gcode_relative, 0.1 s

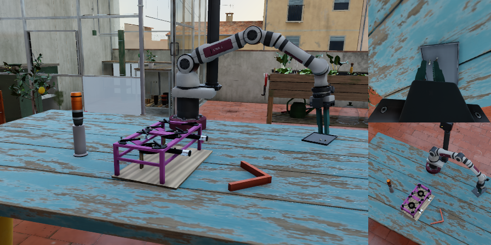R 78 564 46, 4 15 -99, -62 -77 -14, 14. Camera 1343 339 364, -94 -25 -24, -26 97 1

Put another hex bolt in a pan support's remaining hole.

G91 G1 X-1.4 Y1.5 Z-2.5
